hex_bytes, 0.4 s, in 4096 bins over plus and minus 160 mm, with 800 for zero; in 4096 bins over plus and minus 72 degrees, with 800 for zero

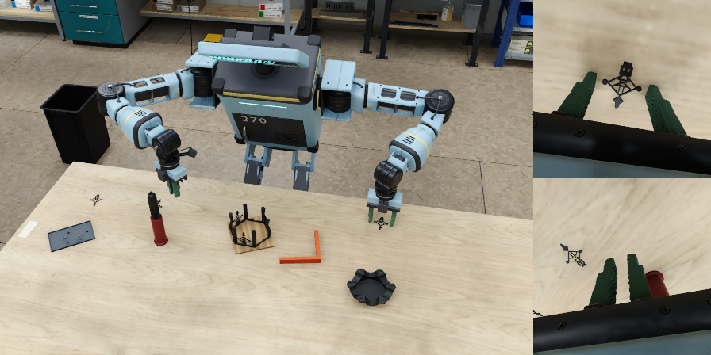R -349 1221 1416, -1 100 0, 72 0 -69, 15. L 359 1326 1363, 0 100 1, 96 0 -29, 62. Base. Camera 2098, -2 64 77, 100 3 0

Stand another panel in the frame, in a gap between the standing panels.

800800800800800800DD88097FB803800800800990800800800
